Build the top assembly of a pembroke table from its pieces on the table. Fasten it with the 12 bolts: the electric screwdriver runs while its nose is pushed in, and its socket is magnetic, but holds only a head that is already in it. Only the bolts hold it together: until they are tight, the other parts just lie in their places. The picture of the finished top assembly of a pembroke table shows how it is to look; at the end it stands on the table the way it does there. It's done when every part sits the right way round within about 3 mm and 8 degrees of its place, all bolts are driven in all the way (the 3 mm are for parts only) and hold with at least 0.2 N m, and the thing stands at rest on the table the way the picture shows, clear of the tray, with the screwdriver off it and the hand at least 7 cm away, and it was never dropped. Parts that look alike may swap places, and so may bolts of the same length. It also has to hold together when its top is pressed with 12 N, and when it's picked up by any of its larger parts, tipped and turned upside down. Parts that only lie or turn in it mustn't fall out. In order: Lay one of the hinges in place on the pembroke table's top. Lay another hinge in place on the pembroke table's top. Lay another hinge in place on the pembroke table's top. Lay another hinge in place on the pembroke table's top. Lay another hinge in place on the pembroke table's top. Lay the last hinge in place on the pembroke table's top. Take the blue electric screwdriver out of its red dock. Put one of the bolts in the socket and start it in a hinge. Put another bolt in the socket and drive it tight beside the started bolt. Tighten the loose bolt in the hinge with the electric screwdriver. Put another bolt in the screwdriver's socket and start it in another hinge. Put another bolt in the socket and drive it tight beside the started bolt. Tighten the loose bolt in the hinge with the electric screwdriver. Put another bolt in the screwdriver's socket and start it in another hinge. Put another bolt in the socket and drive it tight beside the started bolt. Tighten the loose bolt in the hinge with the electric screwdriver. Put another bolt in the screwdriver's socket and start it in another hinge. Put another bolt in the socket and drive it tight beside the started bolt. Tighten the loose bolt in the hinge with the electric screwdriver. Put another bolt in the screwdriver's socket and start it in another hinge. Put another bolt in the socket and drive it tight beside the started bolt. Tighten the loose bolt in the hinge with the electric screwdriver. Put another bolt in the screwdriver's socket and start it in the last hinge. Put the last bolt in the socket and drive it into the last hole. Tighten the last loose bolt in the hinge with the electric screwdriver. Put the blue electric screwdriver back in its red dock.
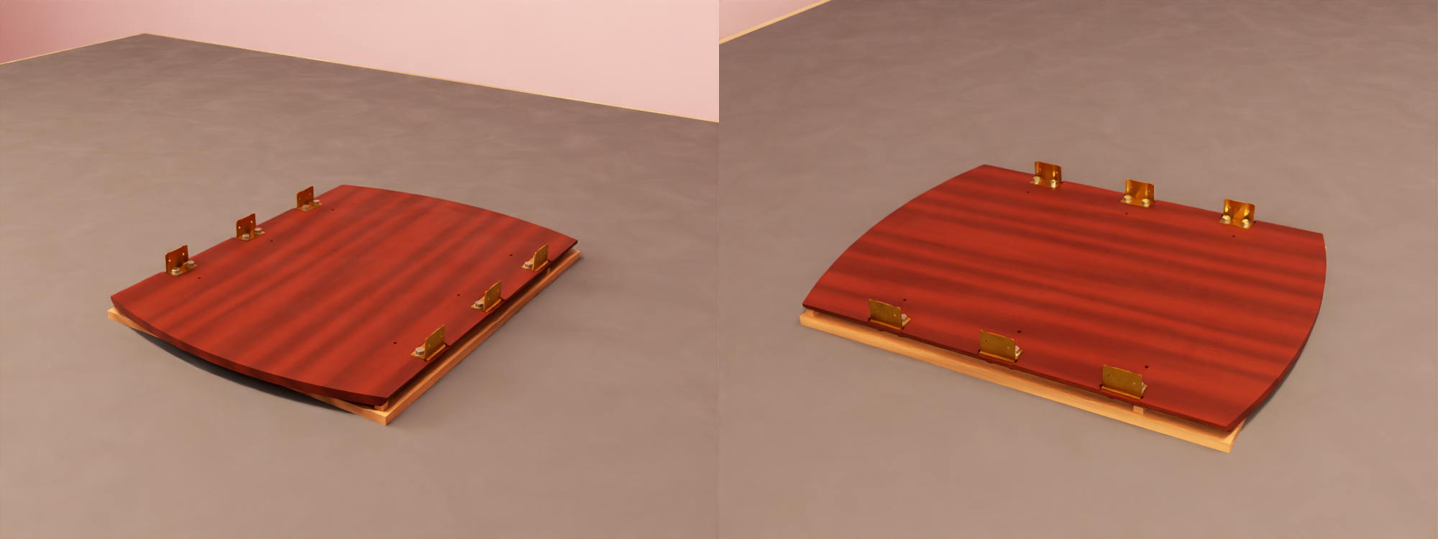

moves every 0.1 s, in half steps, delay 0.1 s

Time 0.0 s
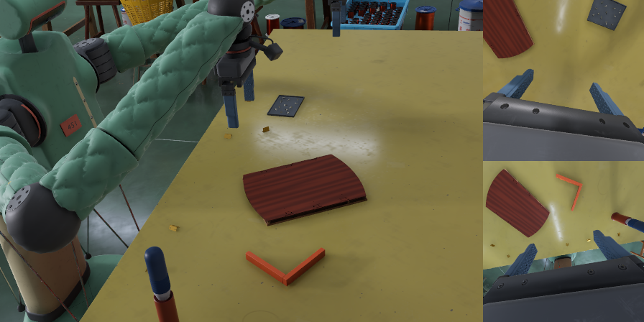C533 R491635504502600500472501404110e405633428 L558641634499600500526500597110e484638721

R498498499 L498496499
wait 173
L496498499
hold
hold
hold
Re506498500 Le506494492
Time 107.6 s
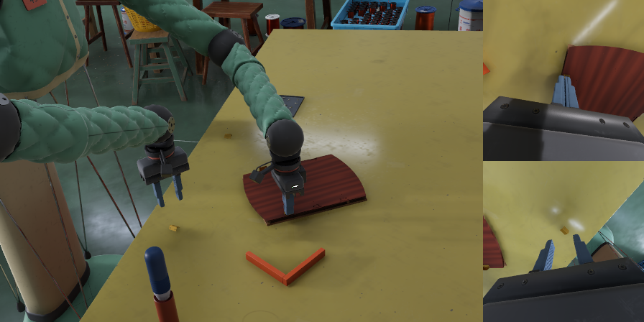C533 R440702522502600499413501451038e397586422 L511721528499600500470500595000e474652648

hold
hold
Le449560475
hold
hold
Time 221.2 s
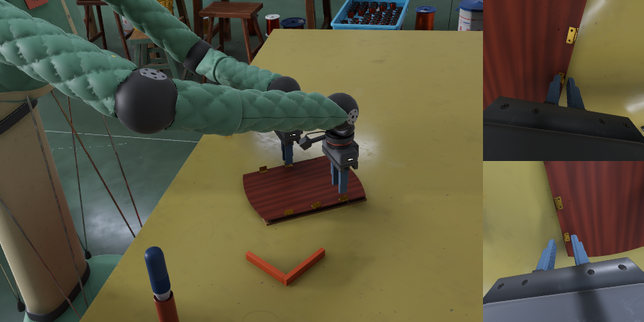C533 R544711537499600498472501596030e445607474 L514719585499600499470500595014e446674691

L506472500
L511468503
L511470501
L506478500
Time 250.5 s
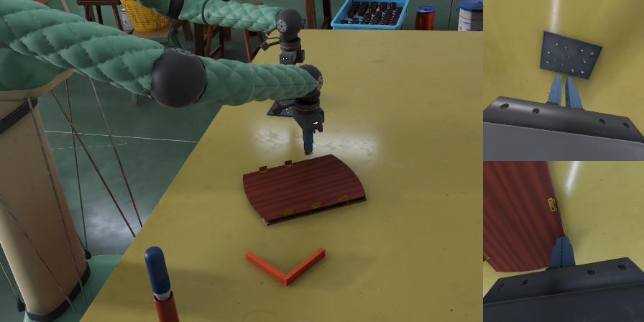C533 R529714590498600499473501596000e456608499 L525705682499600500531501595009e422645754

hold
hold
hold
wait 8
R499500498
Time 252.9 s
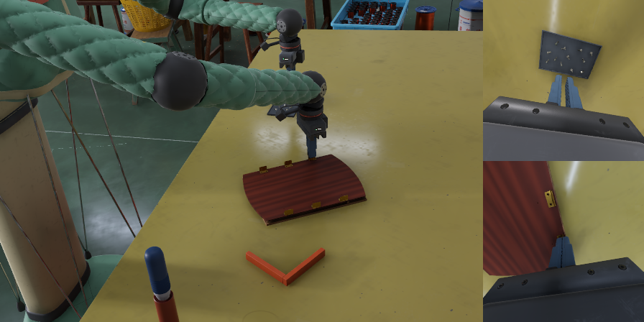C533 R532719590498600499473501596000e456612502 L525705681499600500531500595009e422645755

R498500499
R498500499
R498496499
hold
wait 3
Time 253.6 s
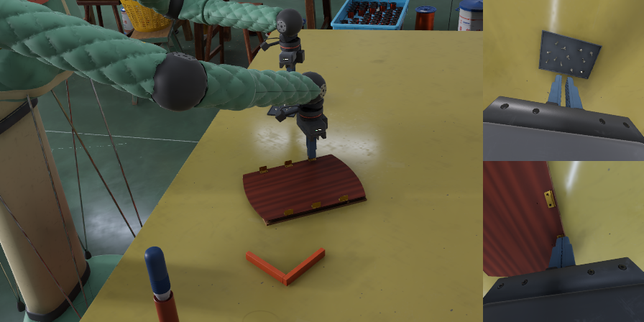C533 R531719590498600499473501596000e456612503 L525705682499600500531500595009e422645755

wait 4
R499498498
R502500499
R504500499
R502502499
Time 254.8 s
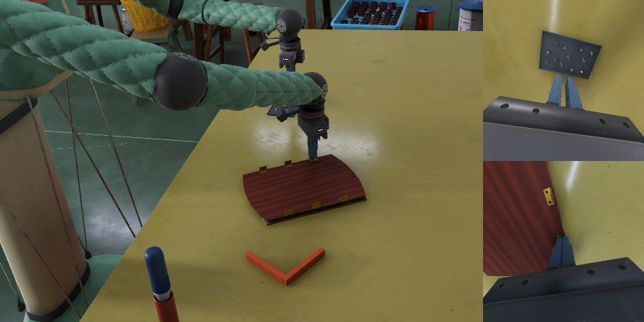C533 R532720590498600499473501596000e456612503 L525705681499600500531500595009e422645754

hold
R498498499
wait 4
Re493526512
R498498499500500500514
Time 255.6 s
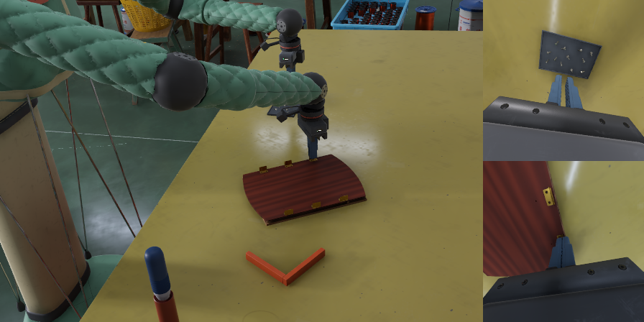C533 R532720590498600499473501596000e456612503 L525705682499600500531500595009e422645755

hold
hold
hold
hold
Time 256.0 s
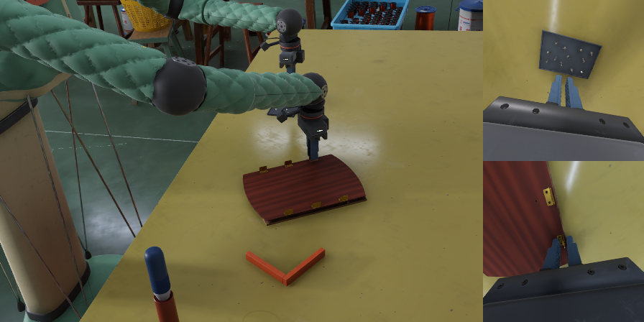C533 R532720591498600499473501596014e455615503 L525705682499600500531500595009e422645755

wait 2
R498492499
R498486499
R498480499
R498480499501500498516
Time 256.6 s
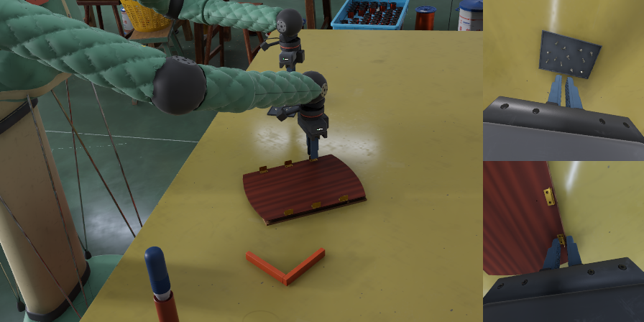C533 R532719590498600499473501596014e455614503 L525705682499600500531500595009e422645755

R493478498
R488474495500500500500
R486468495
R484468496
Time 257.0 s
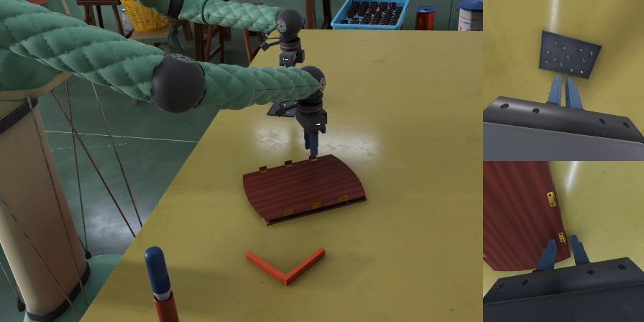C533 R531714590499600499473501596030e455612500 L525705681499600500531500595009e422645755

R486476495
hold
R496496499
hold
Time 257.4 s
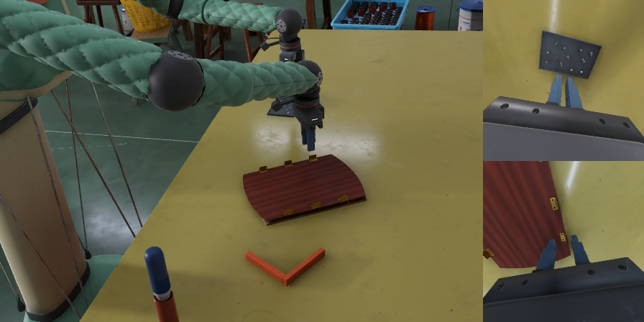C533 R529711589499600499473501596030e455609497 L525705682499600500531500595009e422645755

hold
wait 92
R497496497500498500505 L498496499500498500500
R490490488500496500500 L494500502500486500500
R483484476500492500504 L493506506500472500500
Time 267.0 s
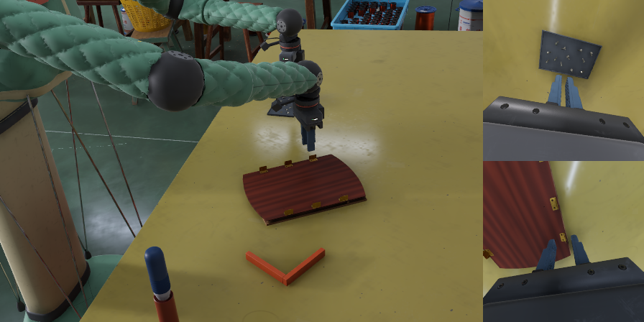C533 R529711589499600499472501596035e455609497 L525705681499600500531501595009e422645755

R474474457500486500500 L491514511500450500500
R464466439500480500505 L487520514502434499500
R457458427500476500500 L485526514502426499500
R452456418500472500505 L485526513500428500500
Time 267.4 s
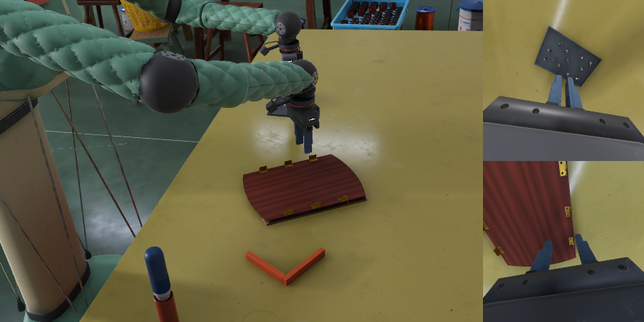C533 R524706581499600499463501593044e452605487 L523708684499600500498500600009e418649753

R449452413500470500500 L489522511500444500500
R447452413501470502505 L492514508502464499500
R447456413501470502500e461464426 L497506505502484499500
R448456411501470502506
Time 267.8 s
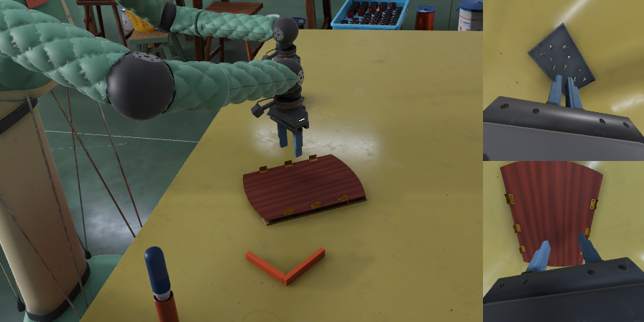C533 R514697563500600498444501583054e444597467 L521713686499600500458500591009e413656751

R448456411501468502500
R449458412500470500505
R449462412500470500500
R448462409498470501505e443466435
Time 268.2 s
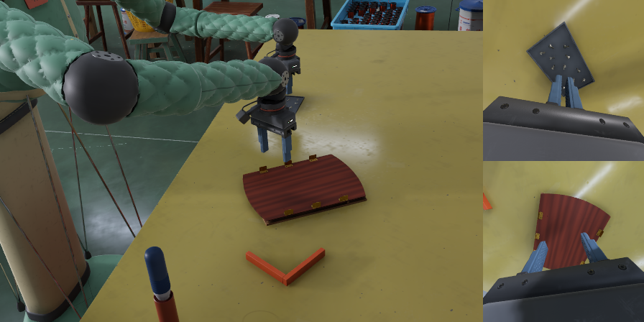C533 R504688544500600499427501568065e432589450 L521714686499600500456500590009e412656750

R446464411499470502500
R448462411501470502500
R446464409501468502500
R446466411500470500500e429470447
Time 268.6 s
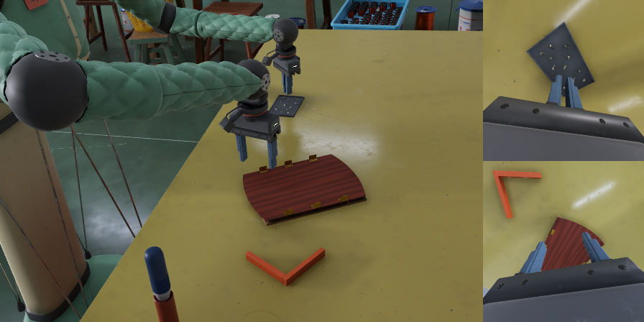C533 R493681525501600498413501550070e417581434 L521714686499600500456500590009e413657750

R446466411500470500500
R446466409500468500500
R444470410499468502500
R446470409499470502500
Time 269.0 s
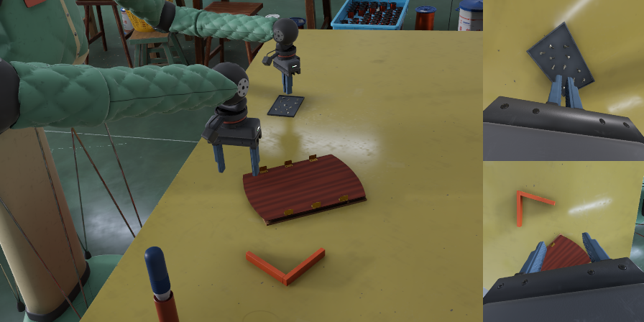C533 R482674505501600498404502528070e398575421 L521714686499600500456500590009e412656750

R446472411500470500500e417480463 L498496499
R445472407500468500500 Le508510492
R448472409500470500500e415486470
R447476407501470502500
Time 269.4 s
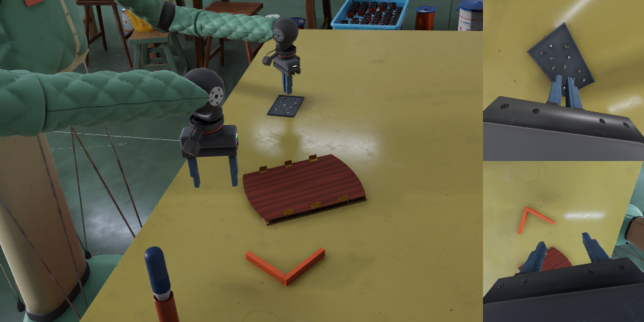C533 R471668486502600498400502505070e377571412 L521713686499600500456500590009e412655750

R448472409500470500500
R445476407498468501500
R446476409498468501500
R445478407501468502500e416494490
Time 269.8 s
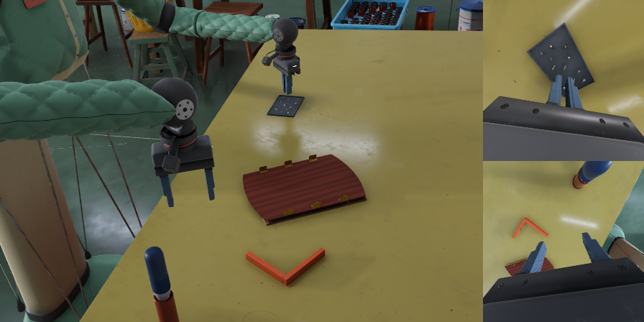C533 R460663466502600498402502482070e355569406 L521714685499600500456500590009e412656750

R446482411501470502500 Le508506492
R450486416498472501500
R456494431498476501500e446504498
R469494448500482500500
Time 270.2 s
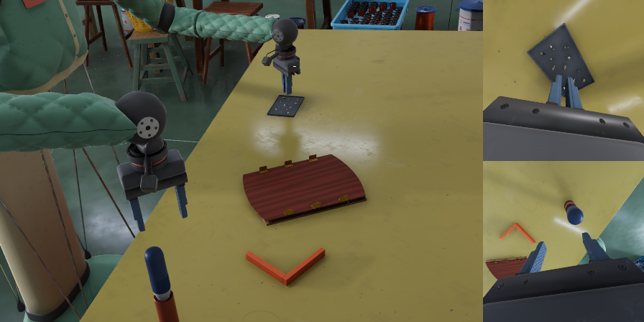C533 R449660447502600499408501460070e335570404 L521714685499600500456500590009e412657750

R481502468500488500500
R490506486500494500500
R496500495
hold
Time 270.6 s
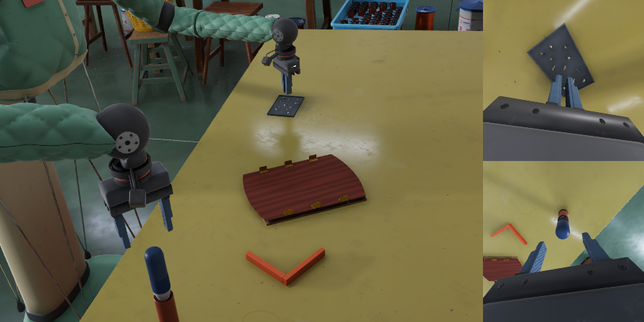C533 R445660439502600499413501451070e328570405 L521713685499600500456500590009e413656749

hold
R497496503
hold
hold
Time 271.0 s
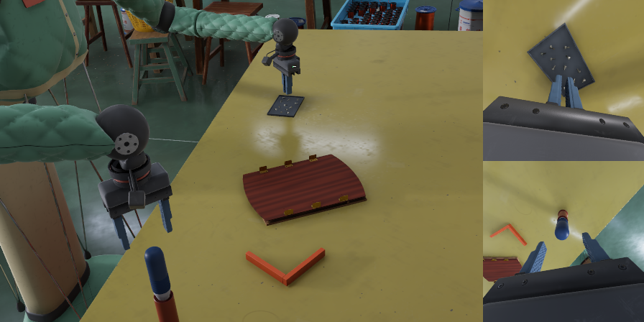C533 R445660439502600499413501452070e327570405 L521713685499600500456500590009e413656749

hold
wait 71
R498502501 L499500502
R499514502 L499508502
R501534502 L498518501
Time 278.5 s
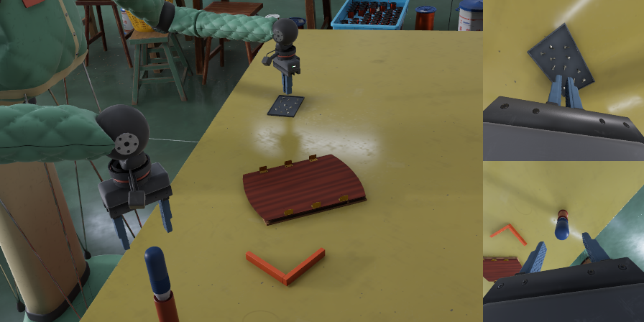C533 R445660439502600499413501452070e328570405 L521714685499600500456500590009e413656750

R501556502 L498528501499502498500
R501572502 L499534502
R499582504e546512500 L499536502500502500500
R499576504 L498528501
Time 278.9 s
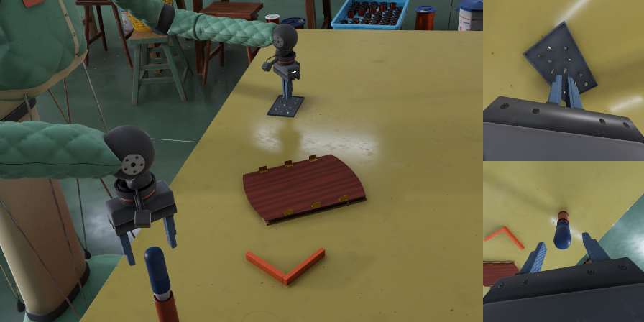C533 R446672439502600499413501452070e332572404 L521720686499600500457500590009e412658748

R501562502 L498520501
R499548502 L498512501
R496528501 L496508501
R496512501 L499502502
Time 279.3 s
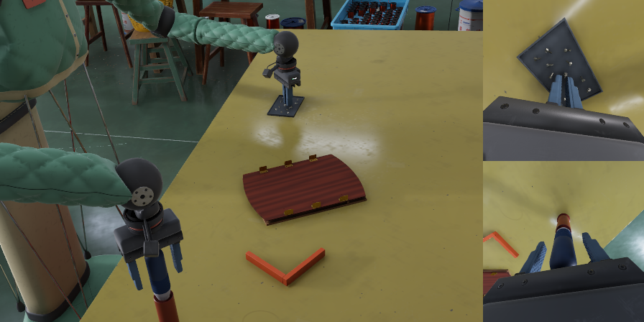C533 R446687439502600499412501452070e337574405 L521725685499600500457500590009e411660747

L499500502
R499498502
R501496502498500501460
R499496502498500501460
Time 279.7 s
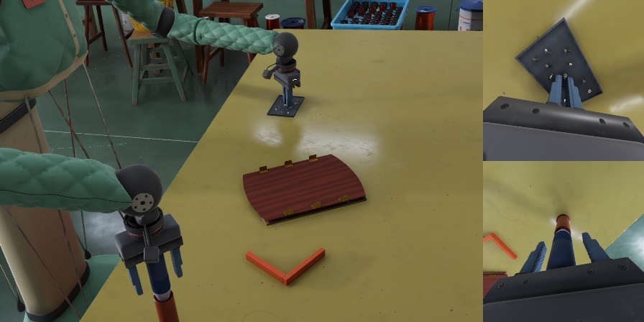C533 R446689439502600499413501452070e338575405 L521725685499600500457500590009e411660747

R499496502500500500460
R499496502500500500460
R498498501500500500464
hold
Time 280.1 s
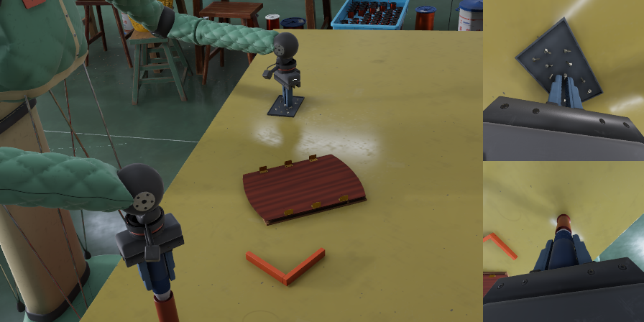C533 R446688439502600499412501452036e338575405 L521725685499600500457500590009e411660747

hold
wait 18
L498498501500500500491
hold
hold
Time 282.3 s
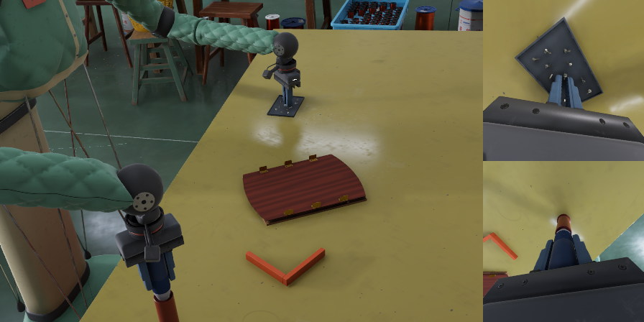C533 R446688439502600499412501452036e338575405 L521725685499600500457500590009e411660747

hold
hold
hold
hold
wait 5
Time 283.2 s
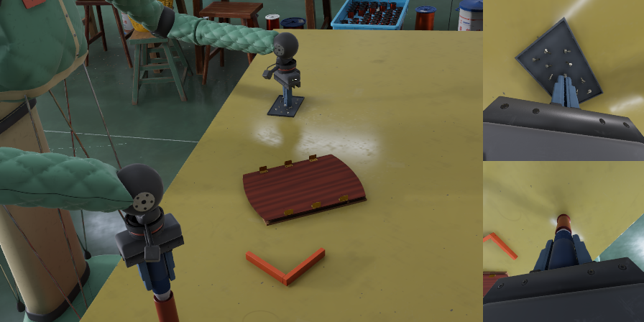C533 R446688439502600499412501452036e338575405 L521725685499600500457500590002e411660747

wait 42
R496496501 L498496501
R496490501 L498490501
R496480501 L498484499498500501500
R496456501 L497474490490494503500
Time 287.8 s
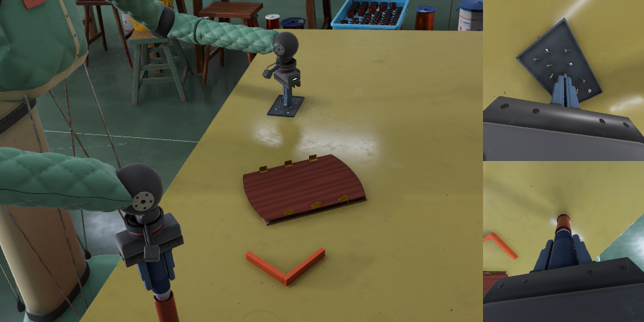C533 R446688439502600499412501452036e337575405 L521724685499600500457500590002e411660747

R498432501 L496466478485486506500
R498414501 L496462457475476513500
R498406501e485478500 L498460440466468520500
R500406500 L496462426460460528500e516550437
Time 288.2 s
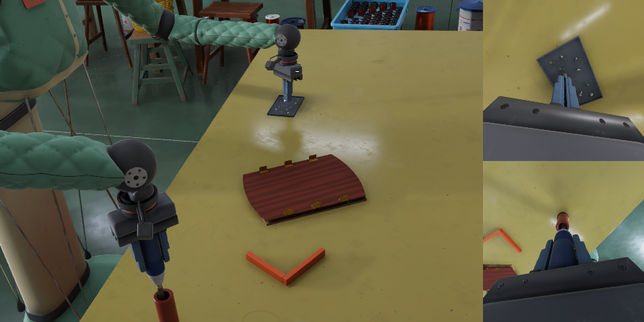C533 R445674439502600499412501452036e332573404 L521717678493599485446509584002e411662745

R500408500e490482501 L497464416455454533500
R499432502 L495474414455456539500e514566417
R501446504e506486500 L497470414456458543500
R500470508500498500500 L493484415459462547500e514560415
